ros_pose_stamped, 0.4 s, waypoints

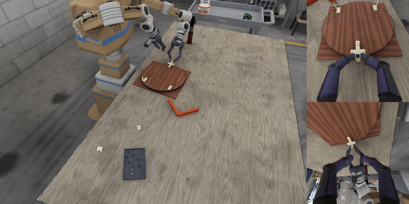R 398 -39 169, 21 46 -87, -91 42 0, 22, tips 0 -19 146, 0 19 147. L 462 37 54, -5 -69 -72, -100 9 -2, 7, tips 0 12 146, 0 -11 146. Base. Camera 765 -1105 824, -25 65 -71, 93 37 1
right_pose: {position: {x: 0.3983, y: -0.0392, z: 0.1691}, orientation: {x: -0.521, y: 0.813, z: 0.141, w: 0.218}}
right_gripper: {position: 0.0218}
right_thumb: {thumb_x: 0.0000, thumb_y: -0.0193, thumb_z: 0.1462}
right_index: {index_x: 0.0000, index_y: 0.0191, index_z: 0.1466}
left_pose: {position: {x: 0.4624, y: 0.0374, z: 0.0539}, orientation: {x: 0.624, y: -0.685, z: 0.259, w: 0.271}}
left_gripper: {position: 0.0067}
left_thumb: {thumb_x: 0.0000, thumb_y: 0.0119, thumb_z: 0.1458}
left_index: {index_x: 0.0000, index_y: -0.0114, index_z: 0.1458}
base: {forward: 0.0000, left: 0.0000, turn_left: 0.000}

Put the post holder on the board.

right_pose: {position: {x: 0.3982, y: -0.0394, z: 0.1692}, orientation: {x: -0.521, y: 0.813, z: 0.142, w: 0.218}}
right_index: {index_x: 0.0000, index_y: 0.0191, index_z: 0.1460}
left_pose: {position: {x: 0.4632, y: 0.0360, z: 0.0473}, orientation: {x: 0.625, y: -0.685, z: 0.259, w: 0.271}}
left_gripper: {position: 0.0000}
left_thumb: {thumb_x: 0.0000, thumb_y: 0.0018, thumb_z: 0.1417}
left_index: {index_x: 0.0000, index_y: 0.0033, index_z: 0.1391}
base: {forward: 0.0001, left: 0.0001, turn_left: 0.000}
